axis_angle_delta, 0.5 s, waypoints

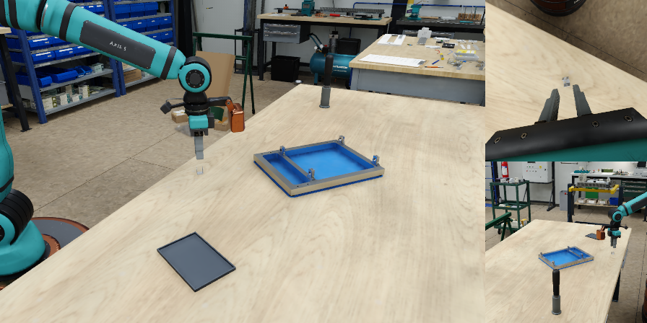R 593 252 67, 0 0 -100, -50 86 0, 27. Base. Camera 1029 -622 518, -29 85 -44, 94 33 0

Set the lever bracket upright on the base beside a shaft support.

position: -0.1 -0.1 -4.9; rotation: 0.26 -0.96 0.00 0.4
base: 0.0 0.0 0.0
